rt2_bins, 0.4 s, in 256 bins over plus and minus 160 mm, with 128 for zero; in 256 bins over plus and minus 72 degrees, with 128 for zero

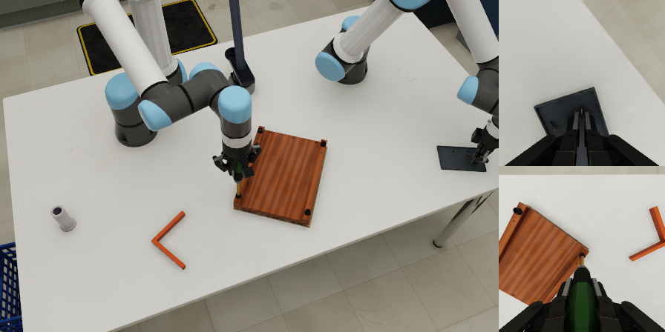R 468 -181 210, -2 0 -100, 0 -100 0, 28. L 603 611 35, 0 0 -100, 73 -68 0, 6. Camera 1102 -385 1228, -52 19 -83, 35 94 0

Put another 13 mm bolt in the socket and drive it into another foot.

0 128 128 128 128 128 128 255 128 128 123 128 128 128 231
